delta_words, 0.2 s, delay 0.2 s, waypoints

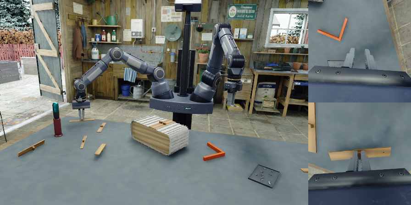R -469 516 1365, 0 100 -1, -94 -1 -34, 7. L 423 313 1121, 0 100 0, 70 -1 71, 24. Base. Camera 567, 1 28 96, 100 -3 0

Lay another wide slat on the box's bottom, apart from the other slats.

R right 85 up 43 near 35 tipnear 2 ccw 4 tipright 1 close 7 L tipnear 1 B500500500
